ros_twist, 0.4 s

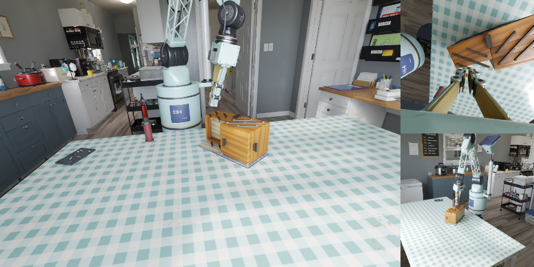R 485 166 223, -3 -24 -97, 99 15 -6, 6. Base. Camera 1326 29 430, -92 7 -39, 10 99 -6

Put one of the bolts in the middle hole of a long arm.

twist: {linear: {x: 0.002, y: 0.077, z: -0.068}, angular: {x: -0.12, y: -0.11, z: -0.10}}
gripper: {position: 0.007}
cmd_vel: {linear: {x: 0.000, y: 0.000}, angular: {z: 0.000}}
